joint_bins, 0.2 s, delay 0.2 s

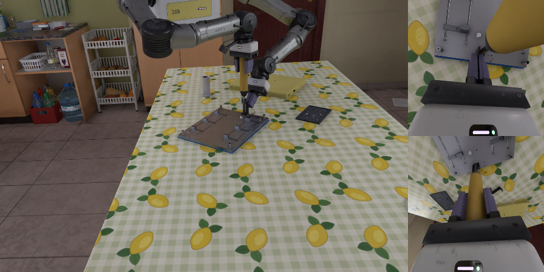R joints 71 9 -88 104 71 -94 -18, 401 66 202, 1 1 -100, -93 -37 -1, 31. L joints 46 48 -92 114 30 -30 23, 398 97 52, 33 -62 -71, -88 -47 0, 1. Torso joints 388. Base. Camera 1434 -613 571, -80 38 -47, 46 89 -6

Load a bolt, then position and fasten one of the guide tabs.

128 128 128 128 128 128 128 0 128 128 128 128 128 128 128 0 128 128 128 128
